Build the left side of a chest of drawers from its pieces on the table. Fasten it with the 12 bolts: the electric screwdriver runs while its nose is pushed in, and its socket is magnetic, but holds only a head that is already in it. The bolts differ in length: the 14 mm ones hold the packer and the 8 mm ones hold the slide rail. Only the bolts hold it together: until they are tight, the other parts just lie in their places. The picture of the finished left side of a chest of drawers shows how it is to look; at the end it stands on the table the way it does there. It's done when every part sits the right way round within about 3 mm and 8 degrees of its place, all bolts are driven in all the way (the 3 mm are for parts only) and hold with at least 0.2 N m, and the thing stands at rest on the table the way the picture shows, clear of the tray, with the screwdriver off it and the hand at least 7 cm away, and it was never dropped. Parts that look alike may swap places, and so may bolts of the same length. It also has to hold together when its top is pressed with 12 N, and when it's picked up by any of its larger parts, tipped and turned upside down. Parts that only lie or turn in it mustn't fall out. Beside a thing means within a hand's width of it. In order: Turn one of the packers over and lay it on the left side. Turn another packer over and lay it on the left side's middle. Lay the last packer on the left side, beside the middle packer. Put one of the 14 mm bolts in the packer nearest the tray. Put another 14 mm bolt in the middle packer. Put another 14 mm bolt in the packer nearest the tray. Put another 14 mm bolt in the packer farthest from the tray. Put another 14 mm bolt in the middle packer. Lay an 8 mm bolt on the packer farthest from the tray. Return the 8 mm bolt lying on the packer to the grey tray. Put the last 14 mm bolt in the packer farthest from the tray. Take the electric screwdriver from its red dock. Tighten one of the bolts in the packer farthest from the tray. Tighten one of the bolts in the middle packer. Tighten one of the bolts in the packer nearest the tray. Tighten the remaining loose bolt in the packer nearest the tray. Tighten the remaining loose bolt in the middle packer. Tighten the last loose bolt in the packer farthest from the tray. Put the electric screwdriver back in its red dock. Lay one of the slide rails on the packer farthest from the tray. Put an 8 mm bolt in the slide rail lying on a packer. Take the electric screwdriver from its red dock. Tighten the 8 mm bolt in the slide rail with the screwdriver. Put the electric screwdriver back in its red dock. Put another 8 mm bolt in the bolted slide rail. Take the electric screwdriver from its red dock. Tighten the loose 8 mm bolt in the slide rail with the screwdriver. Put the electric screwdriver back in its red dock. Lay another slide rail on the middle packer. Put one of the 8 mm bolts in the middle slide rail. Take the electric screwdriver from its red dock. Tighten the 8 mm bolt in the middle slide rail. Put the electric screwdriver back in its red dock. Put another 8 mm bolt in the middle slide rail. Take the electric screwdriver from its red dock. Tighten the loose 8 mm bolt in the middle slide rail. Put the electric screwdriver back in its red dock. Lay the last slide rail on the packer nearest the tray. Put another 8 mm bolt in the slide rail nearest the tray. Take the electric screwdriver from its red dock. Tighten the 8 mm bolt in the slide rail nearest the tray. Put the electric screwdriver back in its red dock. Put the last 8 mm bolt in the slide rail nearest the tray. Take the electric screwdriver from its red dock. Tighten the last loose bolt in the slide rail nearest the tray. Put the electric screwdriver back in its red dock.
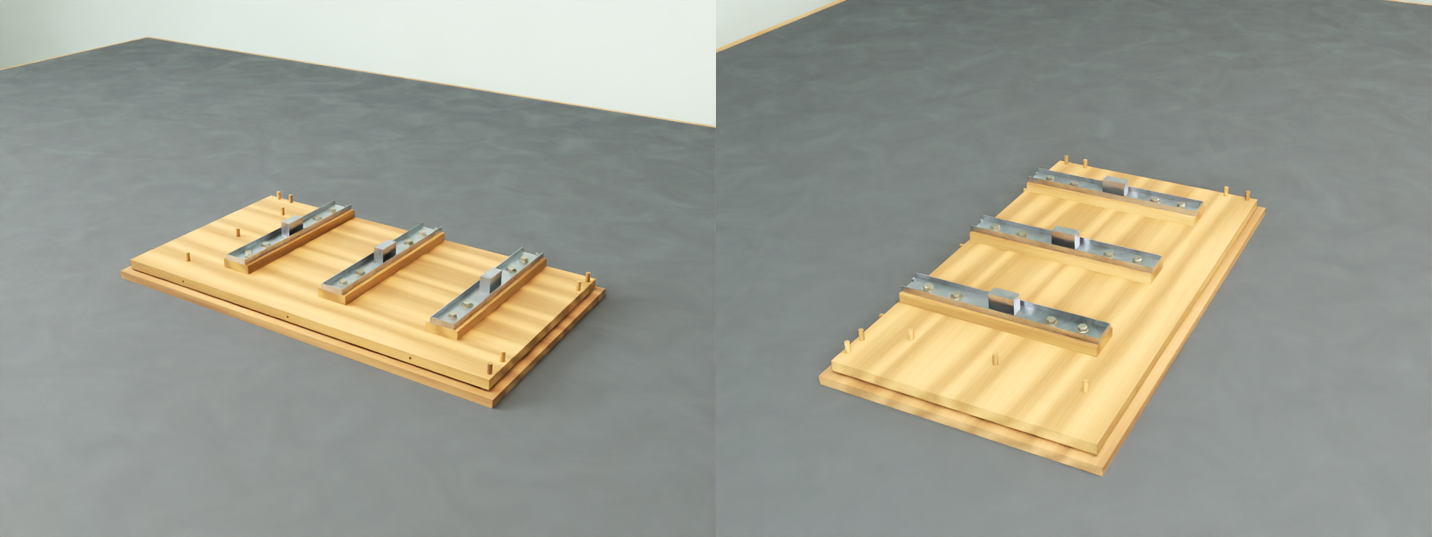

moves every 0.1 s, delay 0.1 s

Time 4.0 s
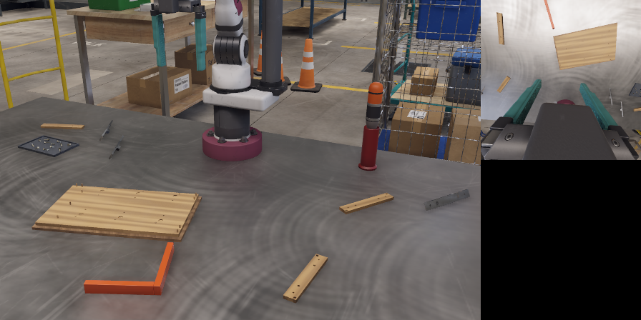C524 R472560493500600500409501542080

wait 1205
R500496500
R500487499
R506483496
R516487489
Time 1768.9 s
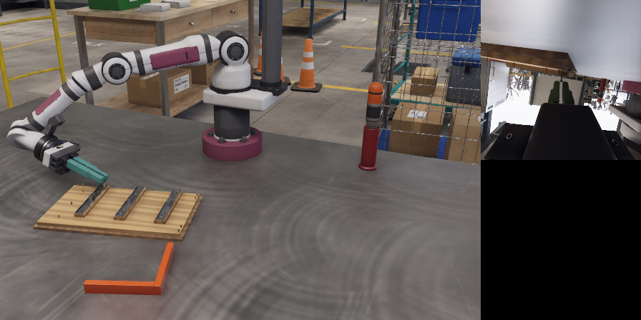C524 R421630510586529459540509591005

R498502499
hold
R499500499
hold
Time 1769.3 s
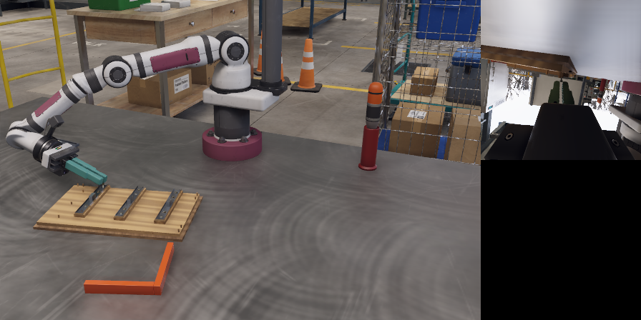C524 R421631509586529459540509591005

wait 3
R500501501
R500502501
R499502500
R499502500
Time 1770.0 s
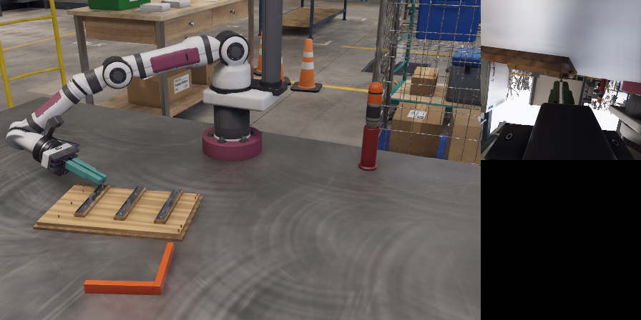C524 R421631509586529459540509591005

R500502500
R500502500
R500502500
hold
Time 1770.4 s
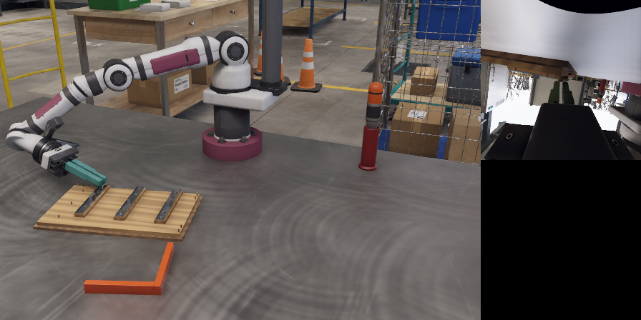C524 R421632509586529459541509591005

R500501501
hold
hold
hold
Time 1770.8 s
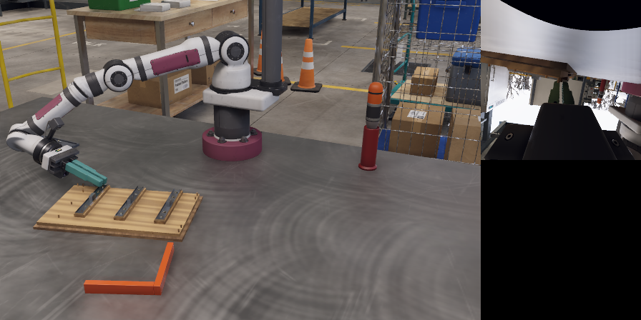C524 R421632510586529458541509591005

hold
hold
hold
hold
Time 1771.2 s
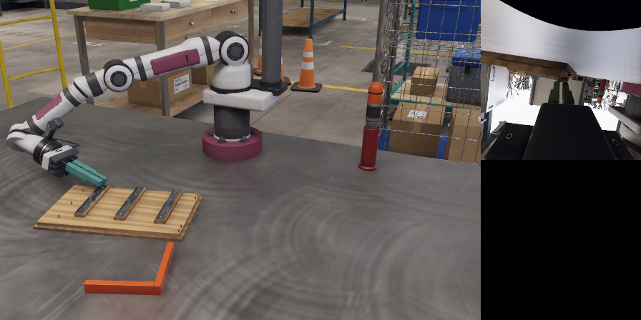C524 R421632510586529458541509591005

hold
hold
hold
hold
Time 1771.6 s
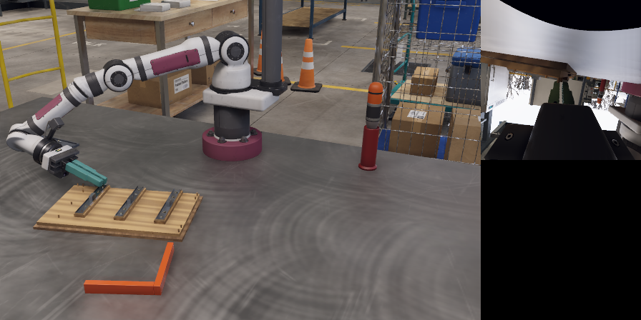C524 R421632510586529458541509591005

R500501500500500500490
R500500500
R500500500500500501515
R500500500500500501505
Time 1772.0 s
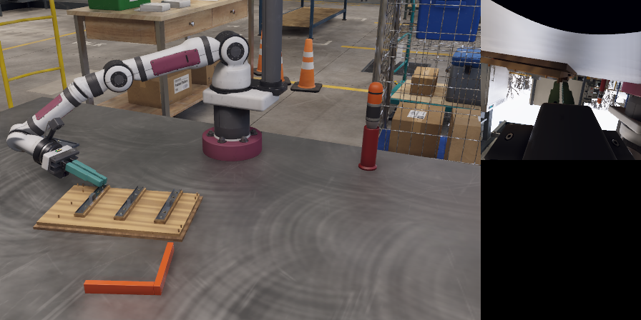C524 R421632510586529458541510591006

hold
hold
hold
hold
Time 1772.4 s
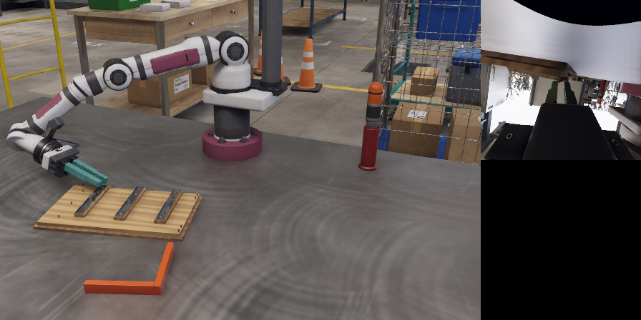C524 R421632510586529458541510591009

hold
hold
hold
hold
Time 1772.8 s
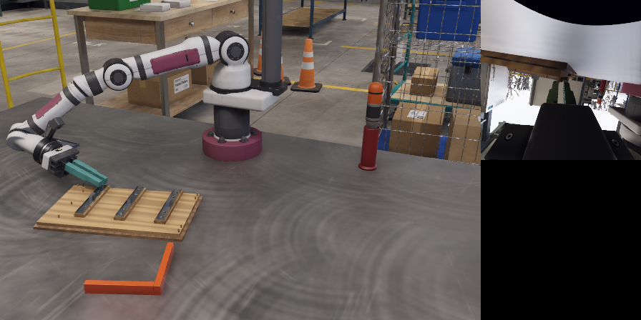C524 R421632510586529458541510591009

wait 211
R500498500
R500490501
R501481502499499500540
R507473503496497503540
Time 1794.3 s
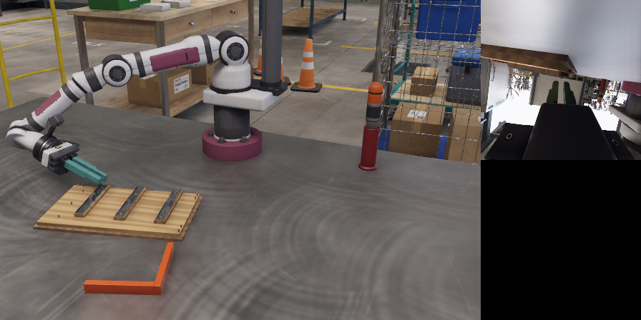C524 R421628510586529458540510591009

R516469504492494507540
R527469506488491509540
R536472508485488511540
R543477509482486513540
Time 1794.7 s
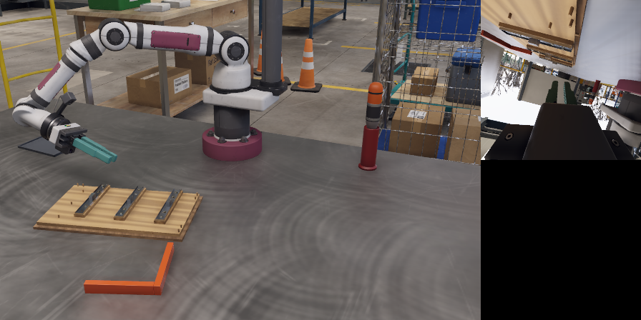C524 R434614513586535464524534591033

R546480510480484514536
R548483511479481514500
R550486511478479514500
R551487511476478514500
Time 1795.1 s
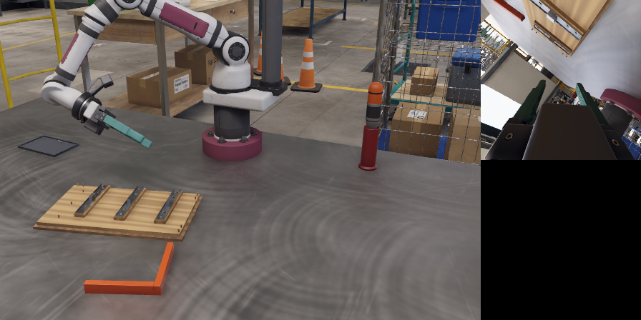C524 R455607517586544473491563577062

R551488512475476514500
R551489512475475513500
R552490512475473512500
R551491512475471511500
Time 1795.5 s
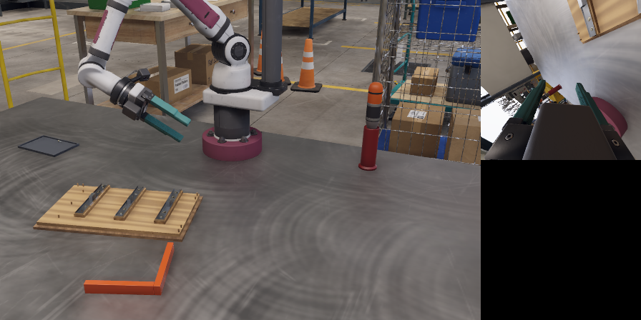C524 R478603522583554486454580539062

R549491511474471510500
R550490511474470509500
R550489511475468508500
R548489511475467506500
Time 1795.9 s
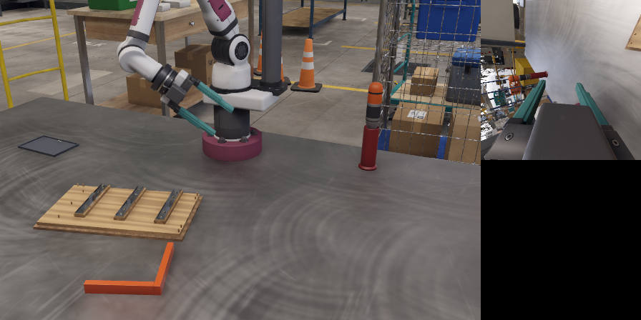C524 R499599527577564501438576482062

R547489512475467505500
R547489511476467503500
R546489509478466502500
R546490509479465500500
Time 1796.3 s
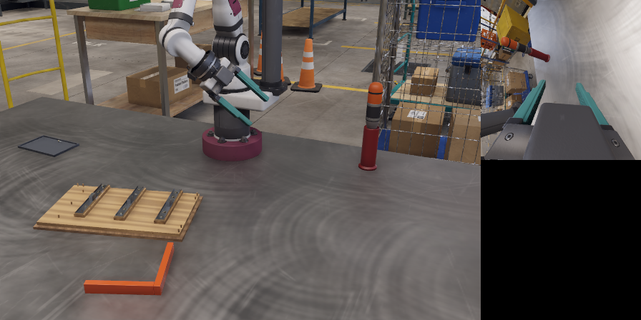C524 R519594531569571515456557431062

R548490510480466499500
R549489510481466497500
R549487510482466496500
R549487509483467495500
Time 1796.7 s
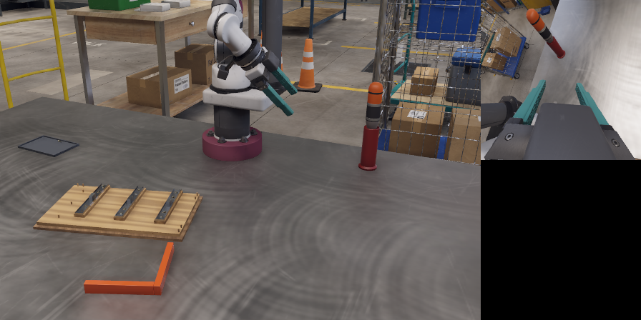C524 R538591535560575526493538408062

R549487510485468494500
R549487510487470493500
R548488510488471493500
R549492510490472493500
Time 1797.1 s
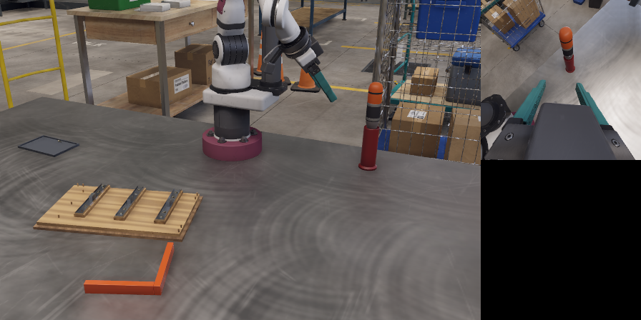C524 R561585540549579538544515411062

R550497509491474492500
R548508510492476492500
R542518510494480493500
R527527506496487495500
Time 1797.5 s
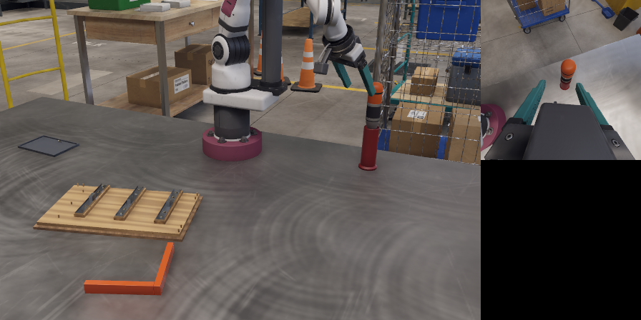C524 R578589544542579545570504428062

R513531503498494496500
R508527505
R509521508
R509516508
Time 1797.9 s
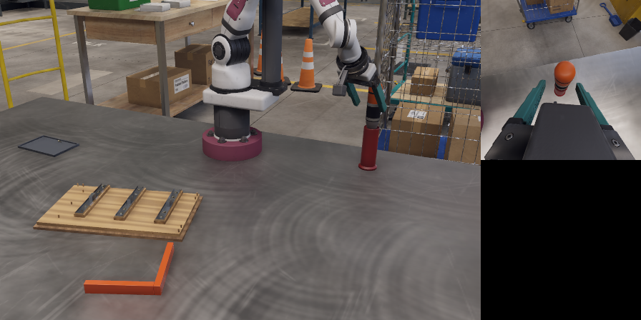C524 R584601547542578546574500432062

R507512506
R505508504
R503506503
R502504502
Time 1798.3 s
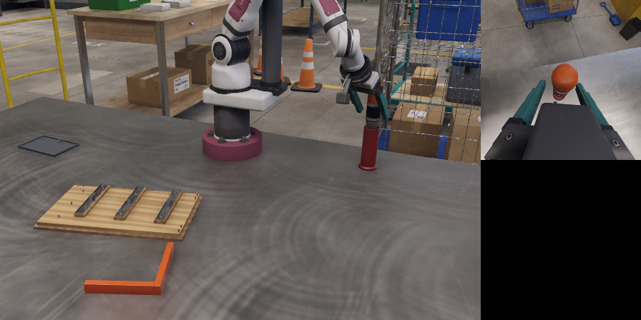C524 R585605549542578546573500432062

R501502501500500500460
R501500500500500500460
R500500500500500500460
R500500500500500500460
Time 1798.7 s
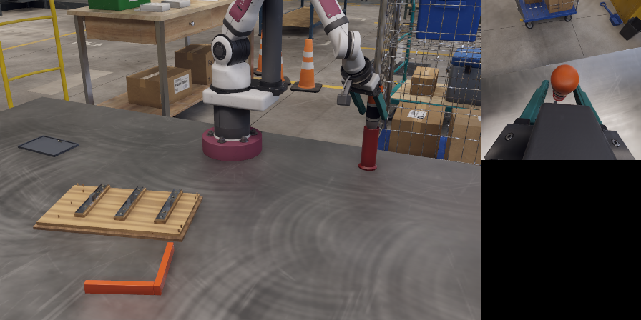C524 R586605549542578545573500432036

R499500500500500500464
hold
hold
hold
hold
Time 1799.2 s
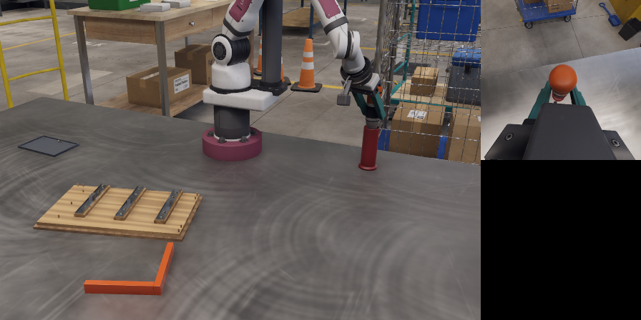C524 R586605549543578545573499432035

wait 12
R499499500
R499496500
R499491500
R499485500
R499478500
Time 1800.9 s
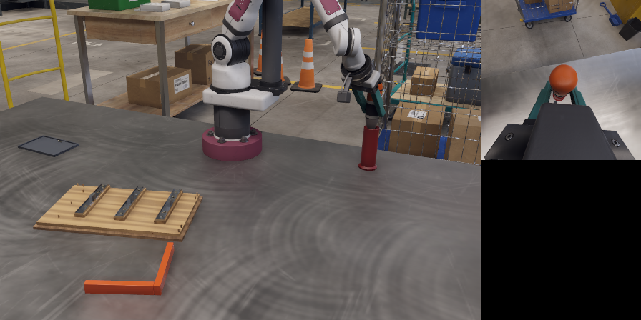C524 R585600549542579545573500432034

R500469500
R500463500
R501460500
R502460500
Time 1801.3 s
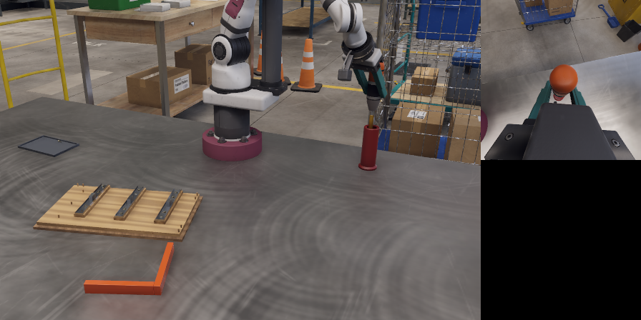C524 R585585549542579545573500432034

R502461500
R500463500500500500500
R494462499500502501500
R483465496500505501500
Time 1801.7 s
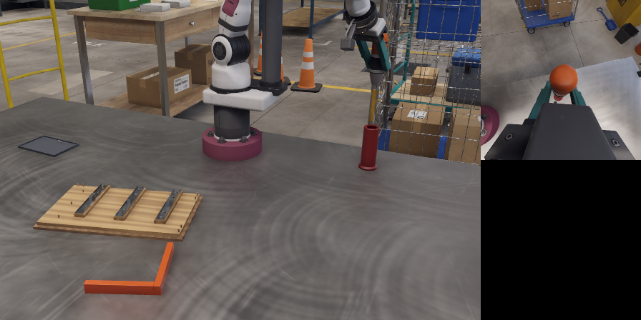C524 R583568548542580543571500430034

R467475492500508502500
R455485489499509504500
R450494487499510504500
R449500486499511505500
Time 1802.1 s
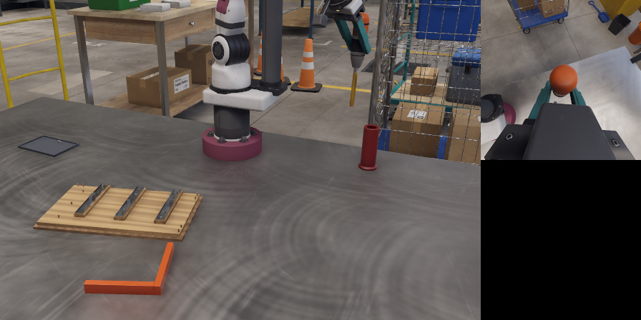C524 R564563544546581536560502420034

R447504485498512505500
R446506485498513505500
R447507485498514505500
R448507486499515505500
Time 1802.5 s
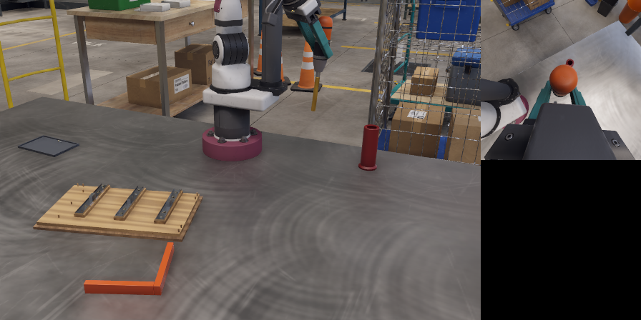C524 R544565538547584525545502410034

R447508486499515504500
R447509487498515504500
R447509487498516504500
R447508486499517503500
